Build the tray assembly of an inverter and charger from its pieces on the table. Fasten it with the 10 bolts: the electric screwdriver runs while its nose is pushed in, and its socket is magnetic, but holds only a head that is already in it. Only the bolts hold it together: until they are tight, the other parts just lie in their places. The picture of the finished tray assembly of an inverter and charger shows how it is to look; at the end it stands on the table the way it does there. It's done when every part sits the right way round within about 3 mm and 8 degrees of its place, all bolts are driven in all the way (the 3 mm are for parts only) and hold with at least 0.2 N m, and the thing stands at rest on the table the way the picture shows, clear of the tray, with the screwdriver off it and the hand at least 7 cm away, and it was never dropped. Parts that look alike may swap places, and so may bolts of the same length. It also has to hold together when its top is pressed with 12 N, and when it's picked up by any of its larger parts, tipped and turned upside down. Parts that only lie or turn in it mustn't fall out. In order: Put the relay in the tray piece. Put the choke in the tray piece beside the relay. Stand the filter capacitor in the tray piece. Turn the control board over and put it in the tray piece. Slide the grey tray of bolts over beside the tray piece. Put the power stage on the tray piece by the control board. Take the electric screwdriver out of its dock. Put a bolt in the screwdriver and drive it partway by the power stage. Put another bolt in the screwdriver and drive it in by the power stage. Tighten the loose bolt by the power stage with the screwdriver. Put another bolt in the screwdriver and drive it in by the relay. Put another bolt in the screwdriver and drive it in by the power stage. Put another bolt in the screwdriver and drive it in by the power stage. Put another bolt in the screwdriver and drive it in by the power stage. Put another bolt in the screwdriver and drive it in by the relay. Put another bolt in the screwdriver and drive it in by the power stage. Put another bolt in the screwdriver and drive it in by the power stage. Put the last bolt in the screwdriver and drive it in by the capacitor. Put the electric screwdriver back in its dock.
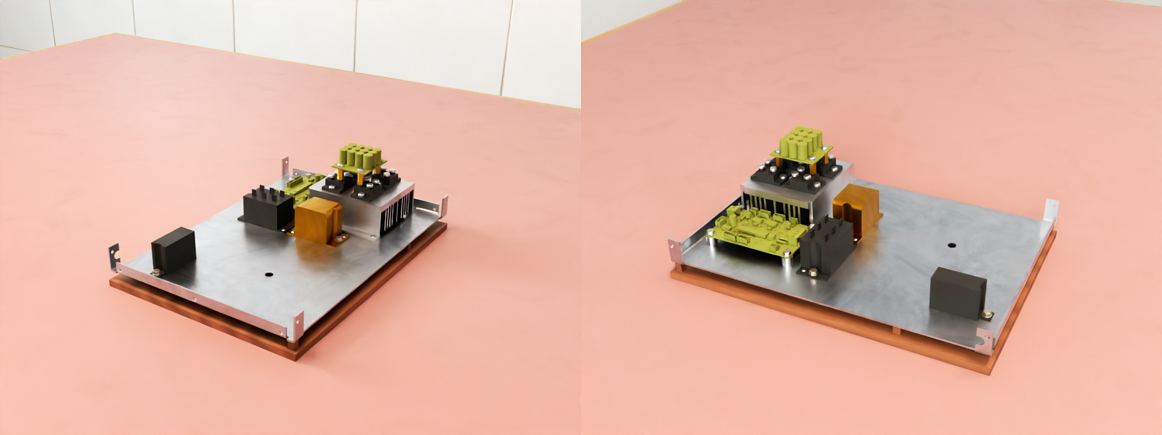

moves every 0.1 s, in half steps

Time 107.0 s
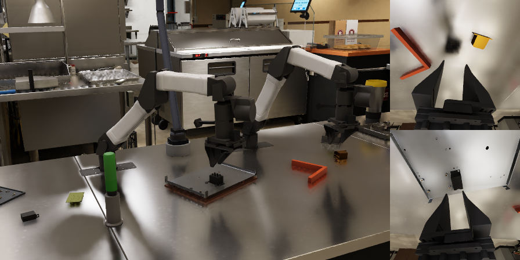C515 R516615571514599493571495571032 L628618625499600497597502524046

R436386431488504476500 L583548583496520505500
R419378426485506473500 L565554572496516505500
R406384427482506474500 L543560555
R401404430481506478500 L520562534498510508500
R402424428482506481500 L506556516498508508500
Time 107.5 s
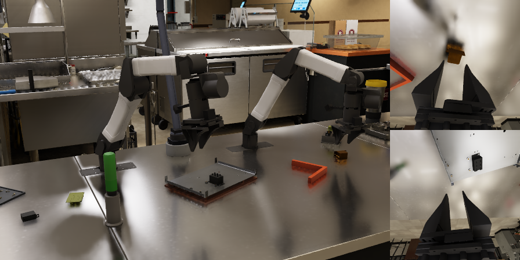C515 R500596557524596482576493565032 L637624639497600498598503521046

R396444426483508485500 L501546502
R389458426484508489500 L501538496496506505500
R382468431484510491500
R378470438483510493500
R374470445483510493500
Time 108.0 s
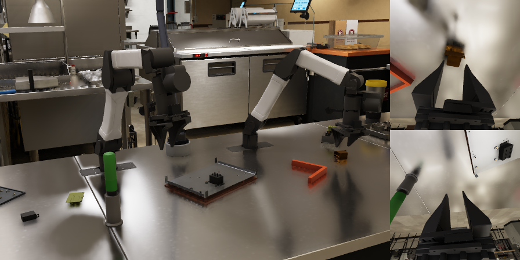C515 R476591544522594474583496556032 L638626639497600497598503519046

R374470451483510495500
R372474459483510495500
R370478469482510497500
R365482480482510499500
R363486486481510501500
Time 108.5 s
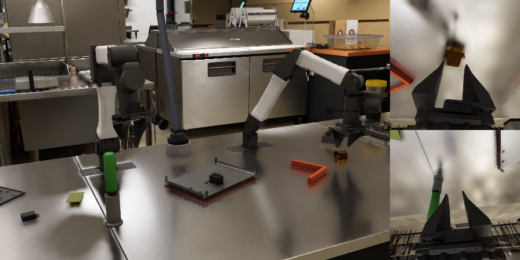C515 R449589538516593467589500545032 L638626639497600497598503519046

R365494492483510502500
R368506497487510503500
R375526501495512505500
R382546505503512505500
R394572508513512506500
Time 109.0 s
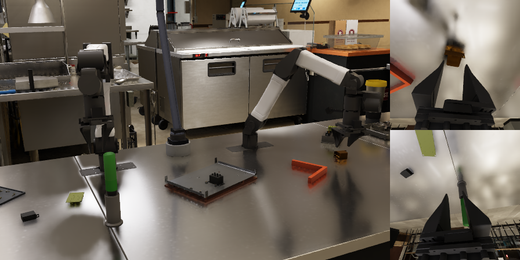C515 R423594539507594465594505533032 L638626639497600497598503519046

R410580511520512503500
R433570509516508500500
R455554504513504499500
R477542500509500498500
R490528497505498497500
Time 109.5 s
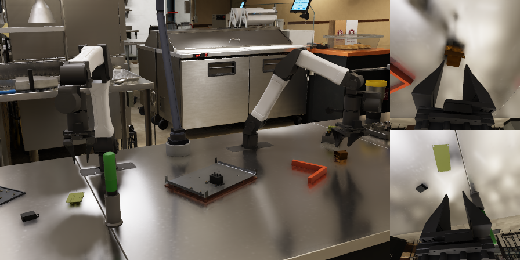C515 R411603543503597474596504526032 L638626639497600497598503519046

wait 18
L497526495
L499530489497500503500
L499534481
L498544479495498503500
L493554479
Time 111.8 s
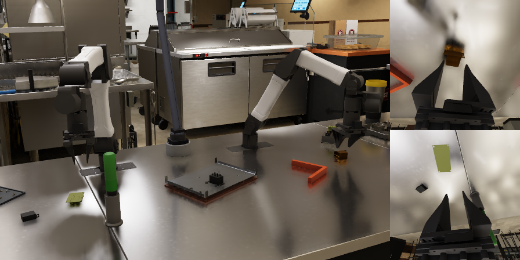C515 R411603543503597474596504526032 L638627638498600497598503519046

L488560484496498505500
L485560488498498508500
L487552488
L491542489498498506500
hold
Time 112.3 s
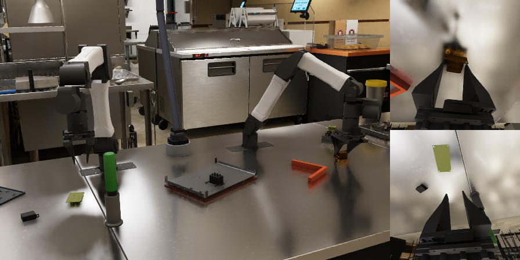C515 R411603543503597474596504526032 L637632638497600497598504519046

L492528490
hold
hold
hold
L490524491498498506479
hold
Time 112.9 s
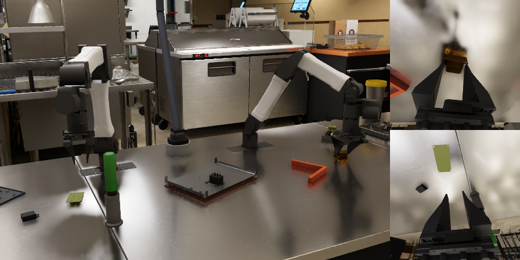C515 R411603543503597474596504526032 L638633637497600496598503519041

hold
hold
hold
hold
L490524491498498506490
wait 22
R513512491500502492504 L492514492
R535504487498510483500 L492498492499498504500
R564498486499520473500 L492482490498498501500
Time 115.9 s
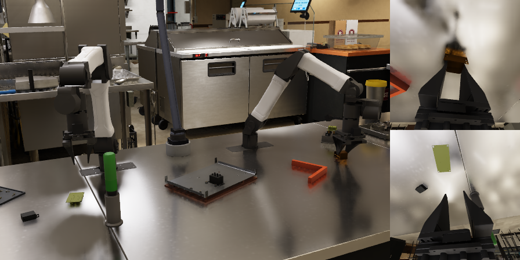C515 R412603543504597474597503526036 L637633637497600496598504519032

R594494490504528462500 L494466490496498501500
R622488494509534453508 L495456488494498498500
R650482495515536444500 L495450488
R668476500523540438500 L497446487
R676474507534542437500 L500442484491498494500
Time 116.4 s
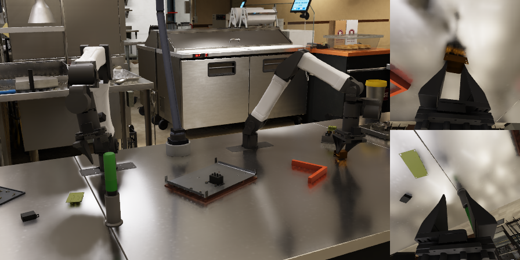C515 R430602542522595476597481512044 L637631637496600496598505519032

R680474516544544437500 L506442471486498490500
R680476524556544440500 L514442448478498484500
R678478532567546444505 L509442422470502479500
R676476538577546446500 L497442396463506475500
R673472541583546452497 L486438370455512473500
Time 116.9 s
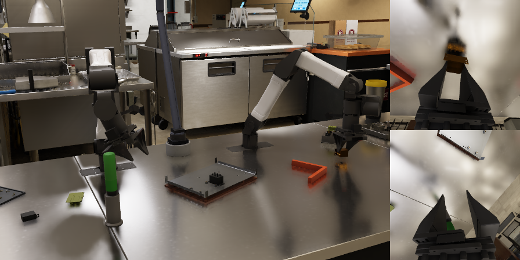C515 R460600545547588492586452484049 L636628632498600491598503517032

R672466547590544458500 L473434350447516473500
R669464550595542464500 L453434344446518477500
R663466555601540472500 L441438343445520483500
R656480553603536480500 L431442342444522485500
R647498546601532488500 L424446347445522489500
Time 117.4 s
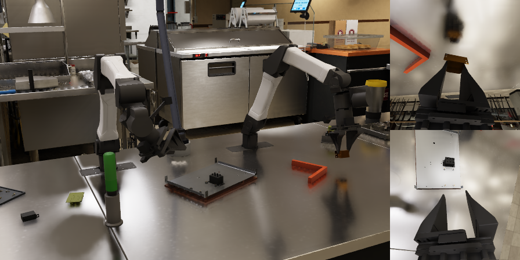C515 R489597554564574520570454445046 L627622608505595468600496503032

R634520543593526494500 L418448353446524494500
R616540546584520502500 L410448359445524497500
R592546544567514506500 L406446367444526499500
R569542537548510505500 L397442375446526502500
R546526529531506502500 L387438380445528504500
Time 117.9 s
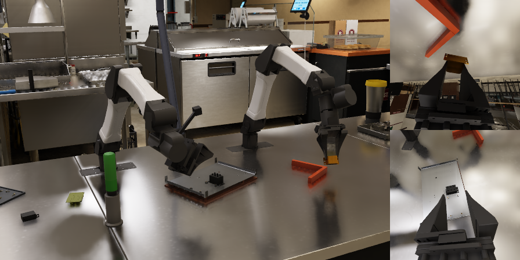C515 R508604563566561545565485425046 L610620588497586449599496488032

R527506522517504498500 L381432383445530504500
R515496512509504496500 L372428391445532506500
L368424398446534508500
L364422407447534511500
L361420417447536512500
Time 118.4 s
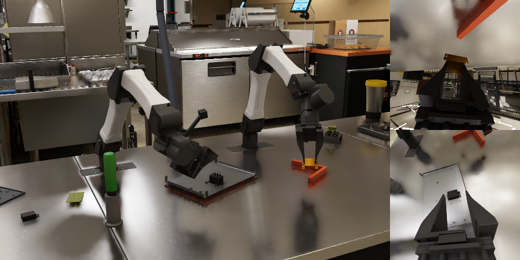C515 R511605566566558547564490423046 L587617573482574435595497469032

R505492504 L354418427448536515500
L349416438450538517500
L344414449451540520500
L342412457451540520500
L341416467452542522500
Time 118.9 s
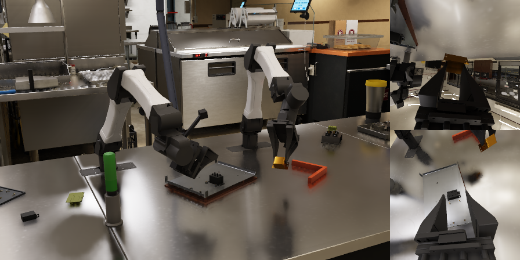C515 R511605566566558547563490423046 L560613566461560431587499450032

L342424478456542523500
L344444489464544525500
L345472499474544526500
L350486509481542524500
L360492518485540523500
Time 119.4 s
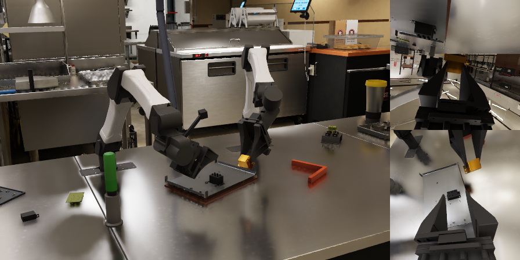C515 R511605566566558547563490423046 L534612566439548437572502431032

L385494520488534520500
L415496516491526516500
L442494509492518514500
L462492502
hold
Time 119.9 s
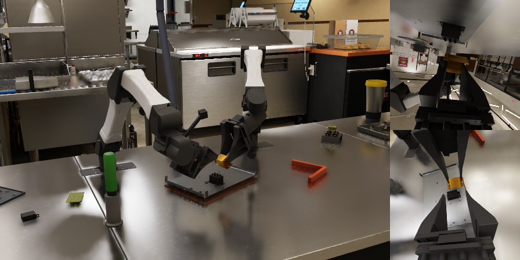C515 R511605566566558547563490423046 L520613571428543446562506422032

hold
hold
L483490495492508506500
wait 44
R505494504
R508504502503500497500
R512518501507502496500
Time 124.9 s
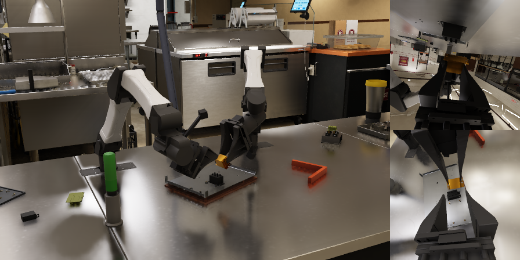C515 R511605566566558547563490423046 L519613571427543446562506421032

R517528505509500496500
R520534510512500495500
R522542516515498498500
R521546522
R517540521515498500500
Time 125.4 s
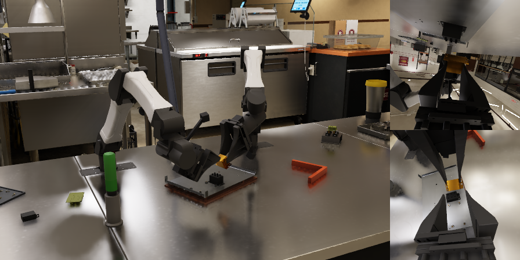C515 R513608567567556549564491423046 L519613571427543446562506421032

R512532516
R509524511
hold
hold
R507518506508500500500
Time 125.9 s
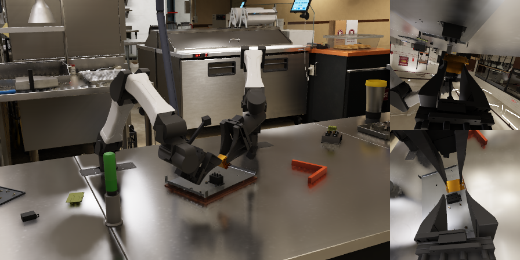C515 R514609568567555551564493424046 L519613571427543446562506421032

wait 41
R507514504506500500500
R512510501505502497500
R516502502502502494500
R520494510500502492500
R522488518498500491500
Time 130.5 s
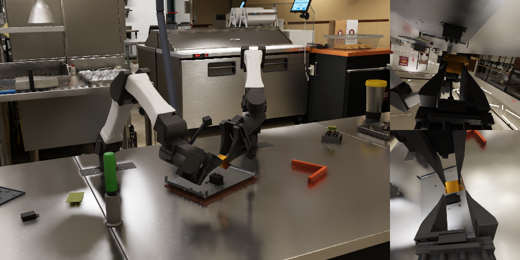C515 R515610568567554550563492423046 L519613571427543446562506421032

R520490526
R518488526500498492500
R516484519
R511478511
R509476506
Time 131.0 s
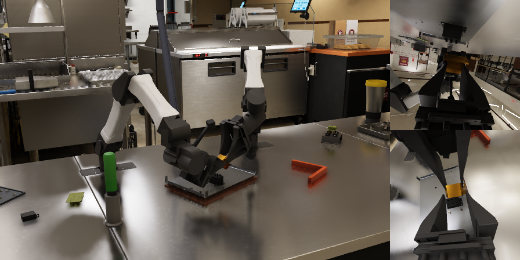C515 R518612572567554551564493424046 L519613571427543446561506421032

hold
hold
hold
R504476507498500493479
hold
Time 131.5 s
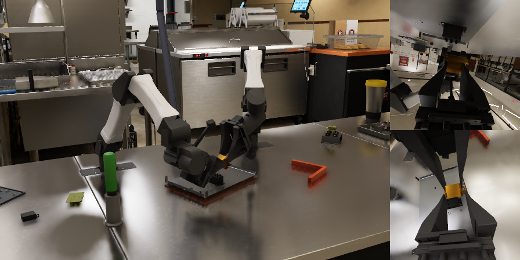C515 R518612572567554551564493424034 L519613571427543446562506421032

hold
hold
hold
hold
R505474505498500493490
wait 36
R505476505 L485488494492506506500
R503480503500500494500 L491492495495504503500
R504484501 L497496497498502501515
L499498498500500500510
R504484499
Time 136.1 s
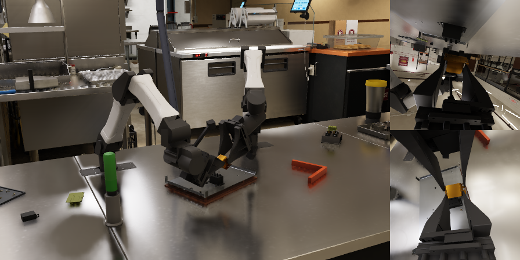C515 R518612572567554551564493423033 L519613571427543446562506422042

hold
L498496499
L502496509502502501500
L505494520502504501500
L510492525504504501500
L512488532504506501500
L518484540504506501500
R501486502499500498500 L525482546506504502500
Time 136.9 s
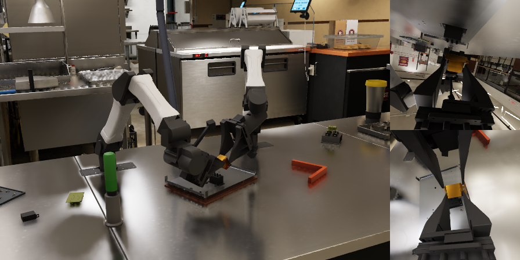C515 R518612572567554551564493423033 L521612573428544447562507422042

R492494508492498506500 L535488553510500501500
R479504515481498518500 L549492555517492498500
R463510523469496529500 L579490546526476495500
R447506535459494537500 L606492537537458493500
R437490543451492536500 L630510533551442489500
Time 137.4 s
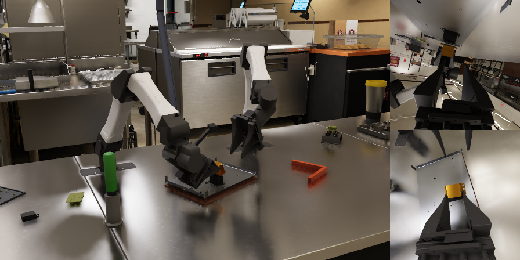C515 R513617574557569545565494425033 L533611578434550444570514430042

R436478545445490533500 L647526530564430486500
R446482537448490523500 L655526534568422485500
R460502524457492515500 L655526548573420485500
R472536517475496514500 L649530570578418486500
R481562509490500514500 L644532589580416487500
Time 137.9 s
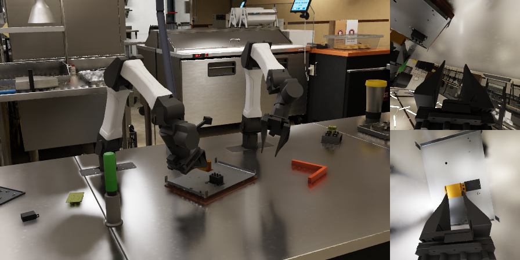C515 R505619580544585530570489429033 L560612582464573442593524472042

R493556504495502509500 L635522605580416487500
R503540503 L628512616578416488500
R510528503 L623500620576418487500
R509522505500500500500 L616492623572422486500
L605486618568428487500
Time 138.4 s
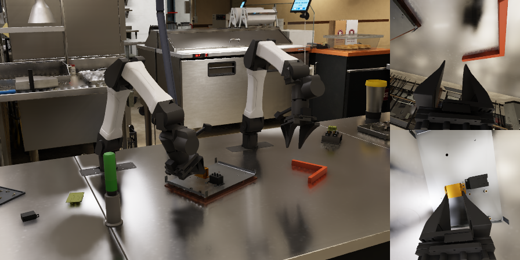C515 R504624581541587528570490429033 L583612597492592462595518524042

L590482610559436489500
L572480592548448492500
L556482575537458493500
L537488556
L521494537521480498500
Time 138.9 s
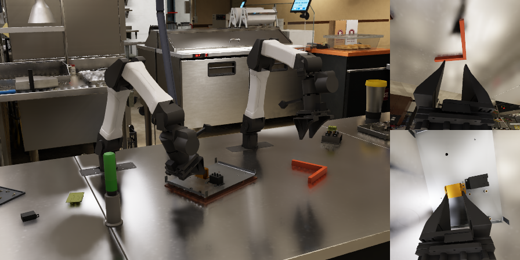C515 R504624581540587527570490430033 L595608609505598480586506550042

L512498524
hold
hold
L508500508506494500500
hold
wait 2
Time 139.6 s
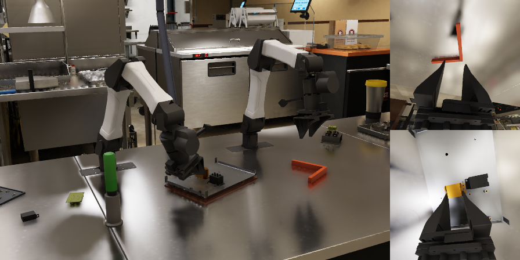C515 R504624581540587527570490430033 L595608611505599484585504552042

L507502504
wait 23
R510508503
R514508502502502499500
R516510502
R517510505
R519510505
R520508503
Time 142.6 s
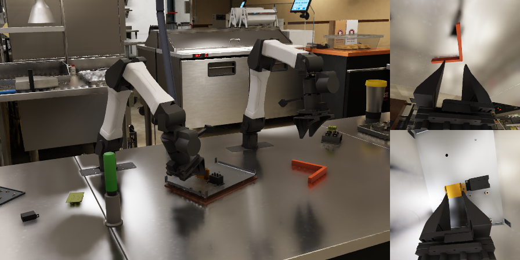C515 R505625581540587528570490429033 L595608611505599484585504552042

R520508503
R518508503
hold
R515506498501500496500
R514508495
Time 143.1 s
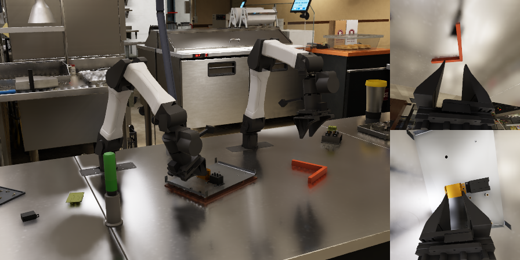C515 R505626582540587528570491429033 L595608611505599484585504552042

hold
R512508493
R513506491
hold
R513504491
R513504491
hold
R508508494501500498500
R501514496499500502500
R493522496500500506500
R488530497499502510500
R486534496499502512500
R486534496
hold
hold
R486534496
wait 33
R486532496
R495510496498500499500
R503484497498498485500
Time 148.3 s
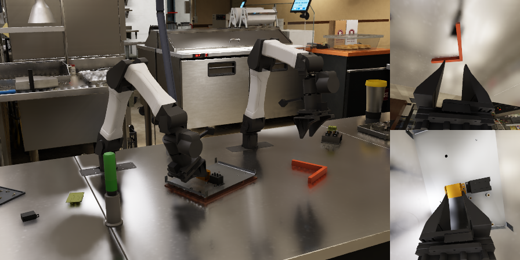C515 R505627582539587528570492429033 L595608611505599484585504552042

R501494498502498486500
R492520500504498493500
R488534499501498502500
R482544497500500508500
R478552496498500514500
R472558495497500518500
R472560495
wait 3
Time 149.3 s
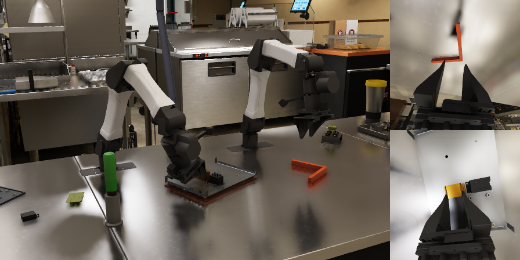C515 R505627581542586530570491429033 L595608611505599484585504553042

R472558495497502518500
hold
hold
hold
hold
hold
hold
hold
hold
hold
hold
hold
hold
hold
hold
hold
hold
hold
hold
hold
hold
R476550496498502516500
R488524497498500508500
R496504499499500502500
R498502499500500500500
R498504499499500502514
R496504499499500502507
hold
hold
hold
hold
hold
hold
hold
hold
hold
hold
hold
hold
hold
hold
hold
hold
hold
hold
hold
hold
hold
hold
hold
hold
hold
hold
hold
hold
hold
hold
hold
hold
hold
hold
hold
hold
L505502505
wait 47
R496502499
R497490497498500499500
R497478495497498495500
R497470497
R497466497500498494500
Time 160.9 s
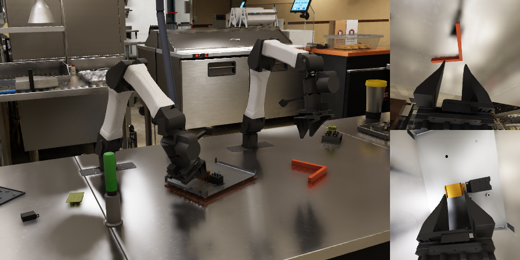C515 R505627581542586530570490429040 L595608611505599484585504553042

R495462496
R493456496502498494500
R491446495
R491436494498494493500
R487426488488492492500
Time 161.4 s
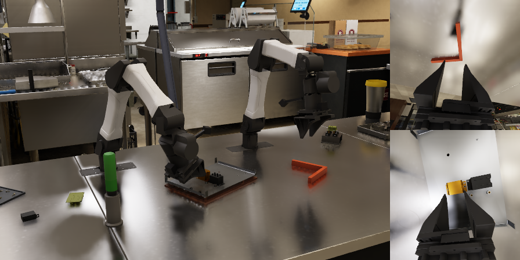C515 R503625581541586531570492429040 L595608611505599484585504553042

R479418480478486490505
R467404468465482484500
R452392454451478481500
R437382441437474479500
R422378437427470478503
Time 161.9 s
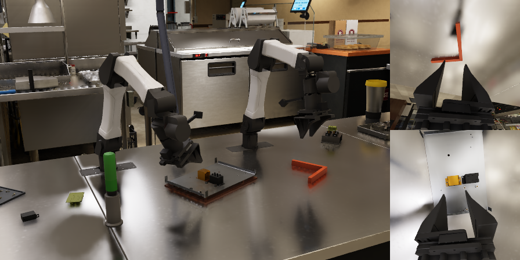C515 R498611575547586520574474437045 L595608611505599484585504553042

R407382437420468482500
R396396441416466490500
R387418434417464502500
R384444425422462514500
R379476411432462527500
